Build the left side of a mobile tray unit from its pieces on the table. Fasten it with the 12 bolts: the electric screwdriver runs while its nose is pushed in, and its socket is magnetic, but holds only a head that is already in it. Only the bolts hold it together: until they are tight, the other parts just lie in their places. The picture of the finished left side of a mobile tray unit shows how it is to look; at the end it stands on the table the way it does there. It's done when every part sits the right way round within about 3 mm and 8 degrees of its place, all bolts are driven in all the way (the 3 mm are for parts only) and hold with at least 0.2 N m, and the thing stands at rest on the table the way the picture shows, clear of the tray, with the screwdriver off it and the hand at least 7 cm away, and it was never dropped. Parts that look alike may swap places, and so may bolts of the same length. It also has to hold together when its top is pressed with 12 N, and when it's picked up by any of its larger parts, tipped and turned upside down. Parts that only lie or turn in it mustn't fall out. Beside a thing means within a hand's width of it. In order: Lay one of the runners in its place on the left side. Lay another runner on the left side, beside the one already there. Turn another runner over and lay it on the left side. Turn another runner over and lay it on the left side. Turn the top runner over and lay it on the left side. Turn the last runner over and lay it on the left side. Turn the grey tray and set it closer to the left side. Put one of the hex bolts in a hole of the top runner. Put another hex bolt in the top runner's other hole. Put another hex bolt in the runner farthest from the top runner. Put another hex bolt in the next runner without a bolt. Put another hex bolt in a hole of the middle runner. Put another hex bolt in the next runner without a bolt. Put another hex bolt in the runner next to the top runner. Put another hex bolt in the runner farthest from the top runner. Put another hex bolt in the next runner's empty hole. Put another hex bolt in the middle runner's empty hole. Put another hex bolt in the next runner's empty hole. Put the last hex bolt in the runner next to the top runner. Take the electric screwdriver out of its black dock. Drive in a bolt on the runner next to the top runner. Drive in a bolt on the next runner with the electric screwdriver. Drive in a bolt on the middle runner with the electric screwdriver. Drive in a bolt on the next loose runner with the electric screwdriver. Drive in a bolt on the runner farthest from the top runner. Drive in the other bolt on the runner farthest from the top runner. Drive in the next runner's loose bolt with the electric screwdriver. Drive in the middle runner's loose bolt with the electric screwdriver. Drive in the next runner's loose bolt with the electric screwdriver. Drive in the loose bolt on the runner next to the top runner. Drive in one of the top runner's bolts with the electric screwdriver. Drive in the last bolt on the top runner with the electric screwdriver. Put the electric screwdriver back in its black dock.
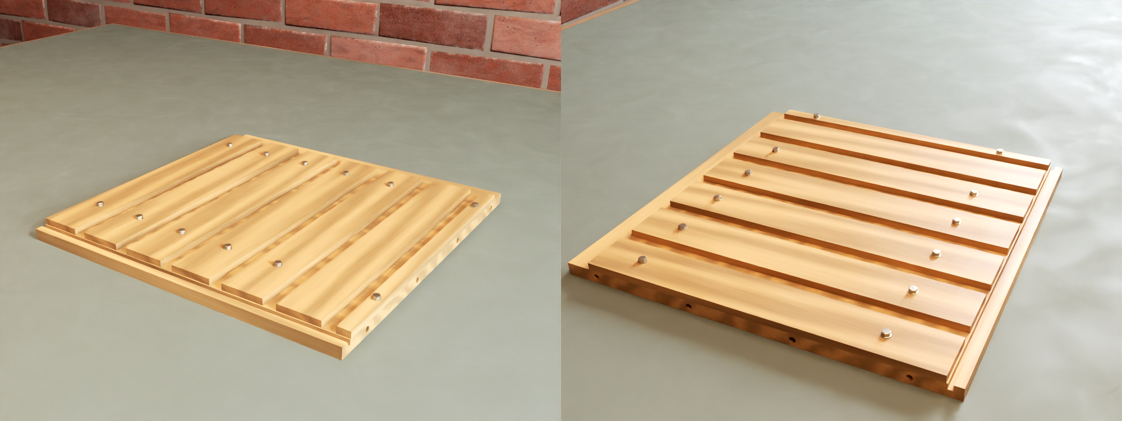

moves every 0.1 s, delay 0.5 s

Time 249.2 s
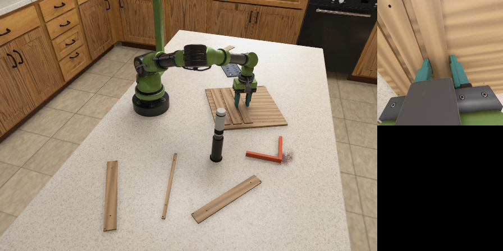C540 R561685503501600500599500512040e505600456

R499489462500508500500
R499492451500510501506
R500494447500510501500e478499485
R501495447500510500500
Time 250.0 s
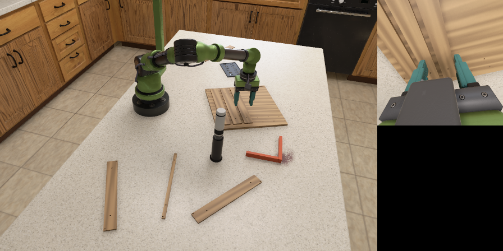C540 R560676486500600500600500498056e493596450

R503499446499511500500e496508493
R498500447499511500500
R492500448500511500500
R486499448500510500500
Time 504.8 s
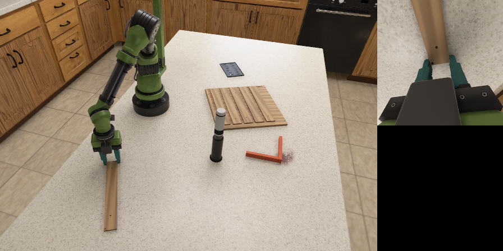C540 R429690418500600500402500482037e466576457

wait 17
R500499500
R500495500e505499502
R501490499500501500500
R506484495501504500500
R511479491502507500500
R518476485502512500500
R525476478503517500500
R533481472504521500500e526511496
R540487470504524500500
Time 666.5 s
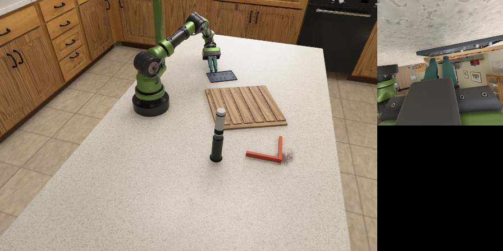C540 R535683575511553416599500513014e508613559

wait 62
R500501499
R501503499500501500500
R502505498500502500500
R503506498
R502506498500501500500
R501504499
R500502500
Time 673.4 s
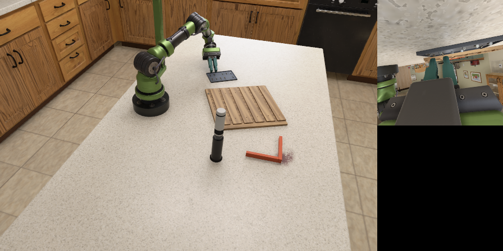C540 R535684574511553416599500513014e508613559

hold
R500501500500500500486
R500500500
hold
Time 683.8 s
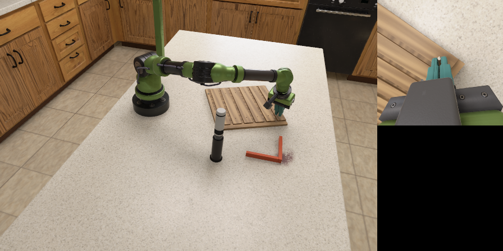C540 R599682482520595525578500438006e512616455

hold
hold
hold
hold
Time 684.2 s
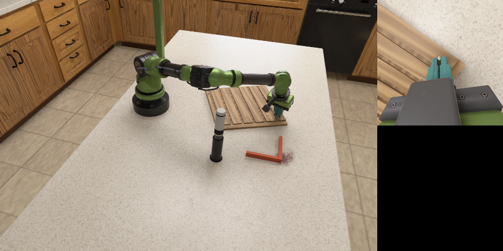C540 R599684482523593528578500438006e510618452

hold
hold
hold
hold
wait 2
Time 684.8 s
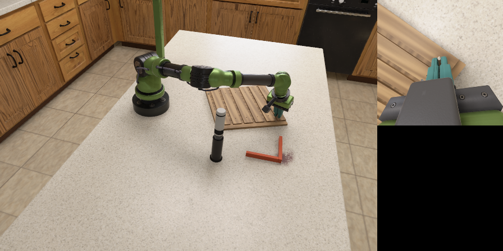C540 R599684482523593528578500438006e510619452

hold
hold
hold
hold
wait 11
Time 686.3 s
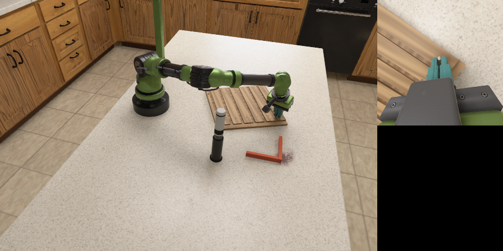C540 R599684482523593528578500438006e510618452

hold
hold
hold
hold
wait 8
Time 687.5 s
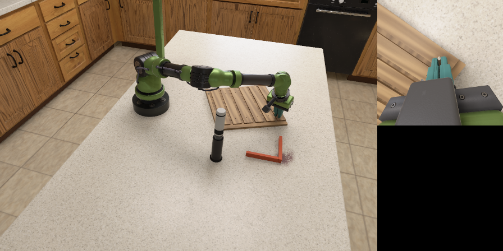C540 R599684482523593528578500438006e510618452

hold
hold
hold
hold
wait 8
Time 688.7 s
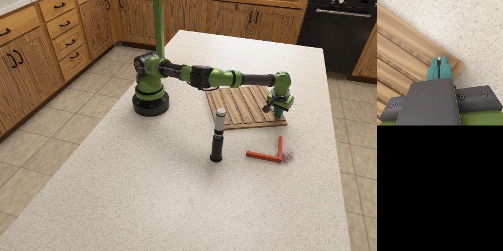C540 R599684482523593528578500438006e510618452

hold
hold
hold
hold
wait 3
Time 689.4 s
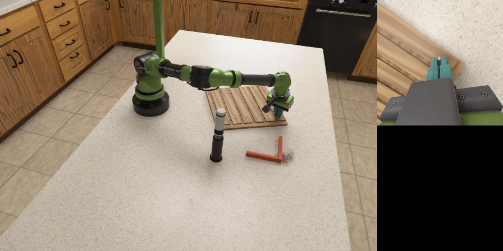C540 R599684482523593528578500438006e510618452

hold
hold
hold
hold
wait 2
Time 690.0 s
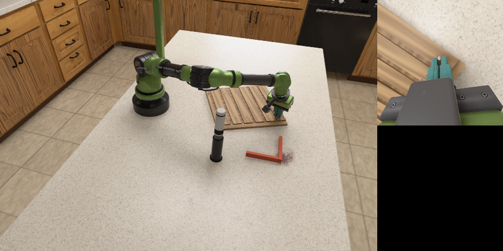C540 R599684482523593528578500438006e510618452

hold
hold
hold
hold
hold
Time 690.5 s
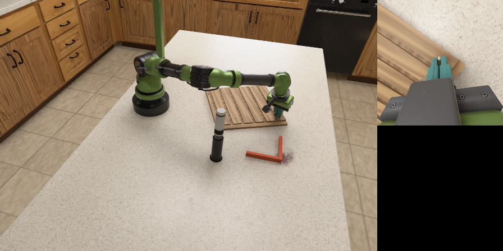C540 R599684482523593528578500438006e510618452

hold
hold
hold
hold
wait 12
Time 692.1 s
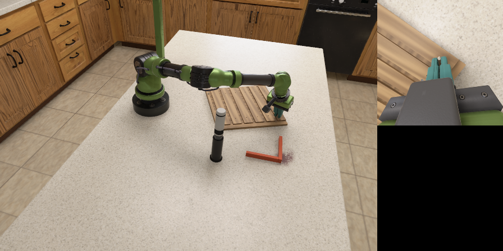C540 R599684482523593528578500438006e510618452

hold
hold
hold
hold
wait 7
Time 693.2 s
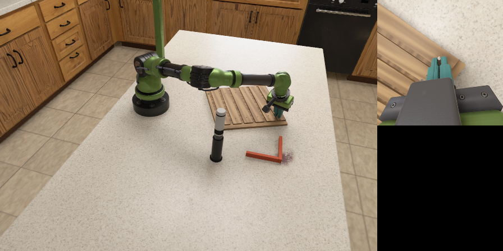C540 R599684482523593528578500438006e510618452

hold
hold
hold
hold
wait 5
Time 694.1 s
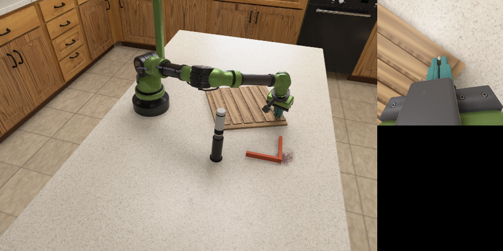C540 R599684482523593528578500438006e510618452

hold
hold
hold
hold
hold
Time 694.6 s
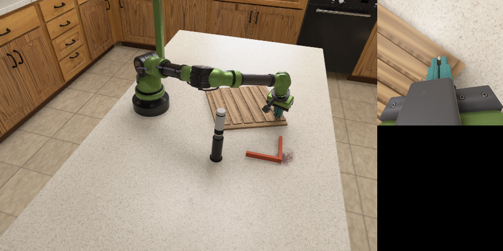C540 R599684482523593528578500438006e510618452

hold
hold
hold
hold
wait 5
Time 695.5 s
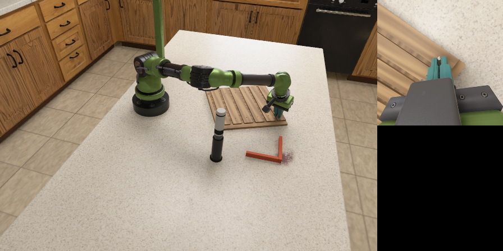C540 R599684482523593528578500438006e510618452

hold
hold
hold
hold
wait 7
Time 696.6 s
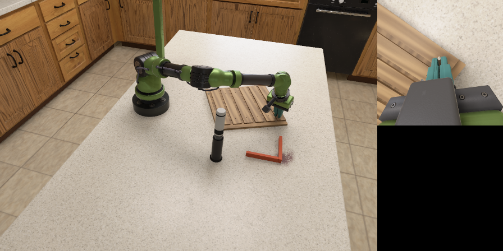C540 R599684482523593528578500438006e510618452

hold
hold
R500501500500500500514
R500501500500500500508
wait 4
R500499500
R500496500
R500493501
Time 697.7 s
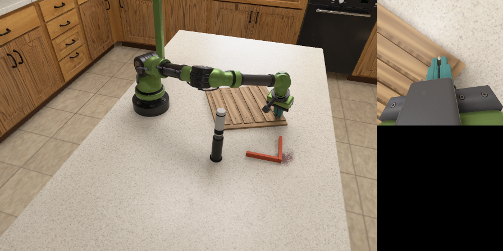C540 R599684482523593528578500438010e511619452

R497489506498499502500
R493487512496497503500
R488486521494495505500
R483487529491493507500
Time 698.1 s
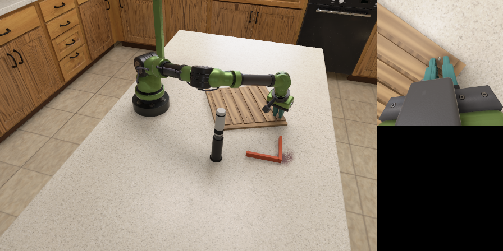C540 R599684482522593528578500438014e510618452

R480489538488491508500
R478492542486489509500
R477494544485489509500e514481534
R478494544485489508500
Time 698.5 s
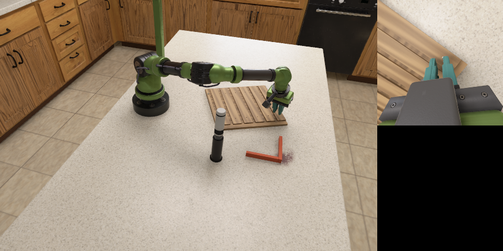C540 R597679486519595525580500440014e511613455

R478496544484489508500
R477499544484489507500
R476501544484489506500
R477501543483489506500e512497548
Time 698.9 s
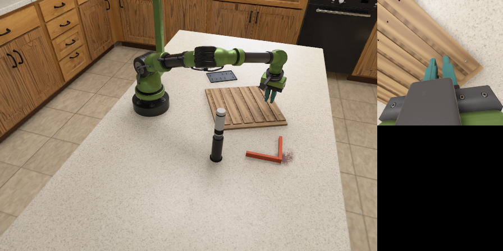C540 R588675502505599509588500452014e516603468

R478501543483489505500
R479501542483490504500
R479501543483490503500
R480502544483489503500
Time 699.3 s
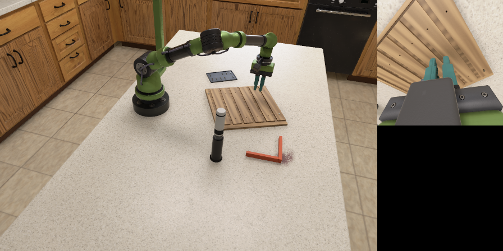C540 R579674521495599485594499467014e521597487

R480502545483489503500
R480503546483489502500
R480505546483489501500
R481507545483489500500
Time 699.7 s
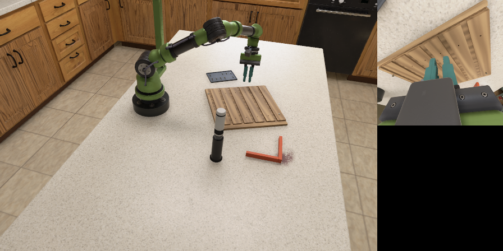C540 R569674539493591460598499482014e524598510

R483510540484490499500
R486512535487491499500
R489512526490493499500
R492511518493496499500
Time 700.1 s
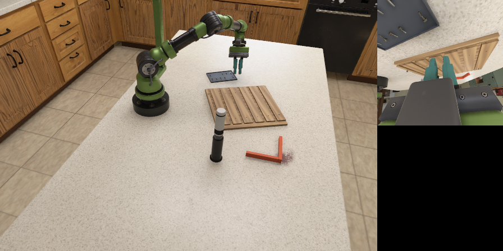C540 R560675558499578437600500498014e520604537

R496510509497498499500
R499508504
hold
hold
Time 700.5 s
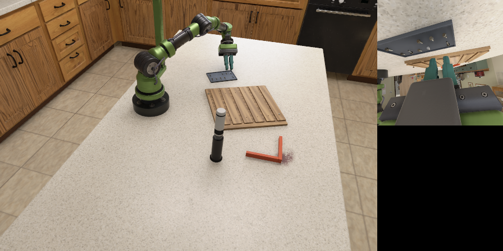C540 R553679574509563423599500512014e511616558

hold
hold
hold
hold
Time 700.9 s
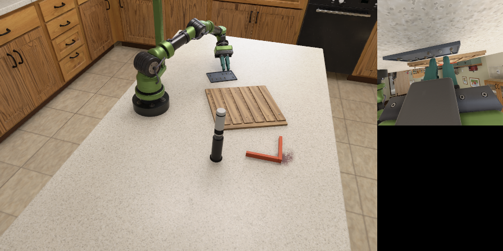C540 R552683578512559420599500514014e509621561

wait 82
R500501499
R501503499
R502505498500501500500
R502507498
R501506499499501500500
R500505500
hold
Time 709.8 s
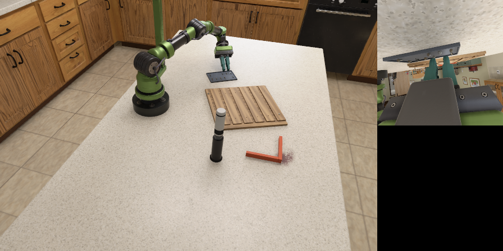C540 R552683578512559420599500515014e509621561

hold
R500500500501500500486
hold
R500500500500500500500
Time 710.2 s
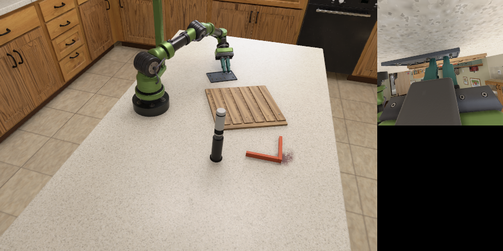C540 R553686577511558420599500513014e509623562

hold
hold
hold
hold
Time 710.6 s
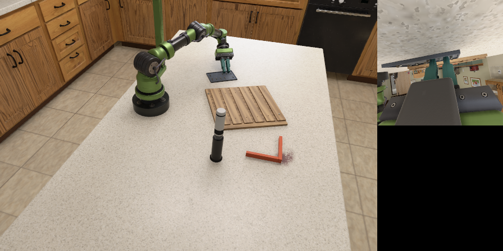C540 R553686577511559420599500513014e509623561

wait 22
R500496500e502499498
R500492500
R501487496502503500500
R502484490504506500500
R503483481507510501500
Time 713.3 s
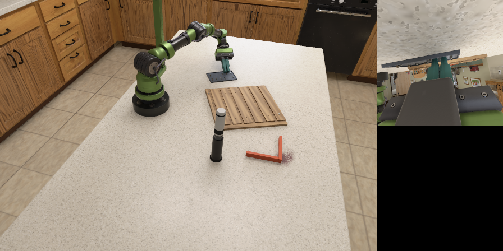C540 R553686577511559420599500513006e509623561

R505484474510514501500
R508487467513519499500
R509491463515522498500e525476443
R510493461516523497500
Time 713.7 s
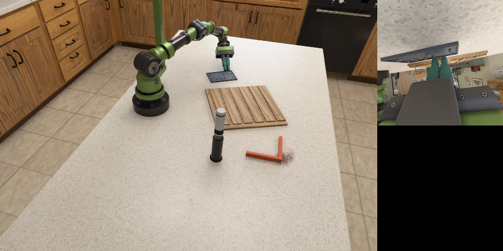C540 R553681575508561421600499509006e511618558

R512495462516523496500
R512496463515523495500
R512497463515523493500
R512497463514523492500e501491437
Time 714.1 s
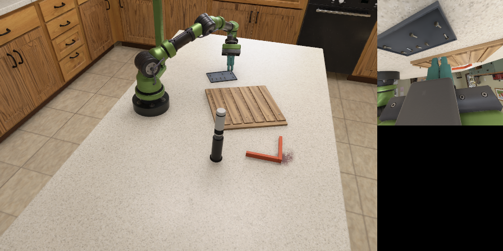C540 R556676562489575434599499483006e520607539

R512498463513523491500
R514500463512523490500
R515500463512522489500
R516500462511522488500
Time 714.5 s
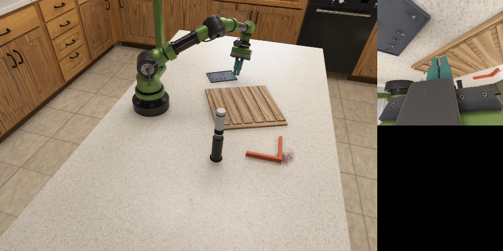C540 R561674546478589459587499451006e525600513

R516500461509523487500
R517501459508523486500e478499455
R517501458507523485500
R518502458505523485500
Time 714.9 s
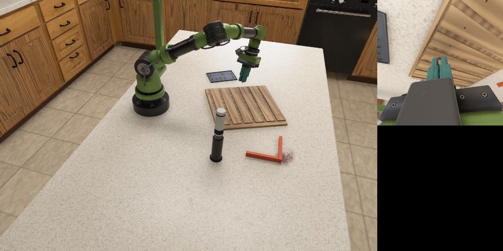C540 R567674530482597484566500425006e522597489

R519503459504523484500e478502469
R519505459503522484500
R517506459502522484500
R515507462500520485500
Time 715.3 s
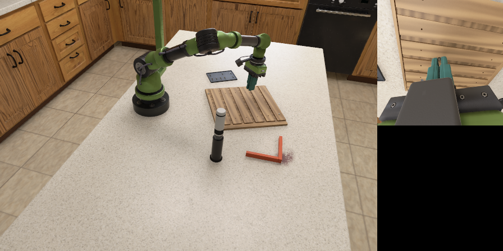C540 R574674513500600500538500407006e513596469

R513508467500518487500
R509511475499513491500
R506512482499509494500e498506494
R502510491
